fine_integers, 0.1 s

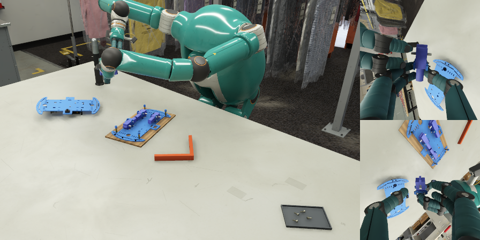R 511 -154 207, 49 30 -82, 36 78 51, 47, tips 0 -33 145, 12 31 146, -12 32 146. L 559 -152 182, -36 -78 -51, 26 44 -86, 11, tips 0 13 145, 12 -17 146, -12 -13 146. Base. Camera 1278 932 651, -64 -60 -48, -68 73 0
51051,-15424,20709,6781,25629,6100,4727,0,-3287,14542,1152,3148,14626,-1151,3151,14613,55943,-15210,18235,-6196,-25022,14385,1099,0,1330,14549,1151,-1702,14622,-1151,-1257,14632,0,0,0

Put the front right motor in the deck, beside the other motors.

49677,-16149,22908,6766,25640,6093,4745,0,-3317,14538,1152,3159,14619,-1151,3163,14607,55956,-13395,17557,-9054,-25724,13781,13,0,-1276,13151,1151,677,13535,-1152,829,13638,3,-6,0
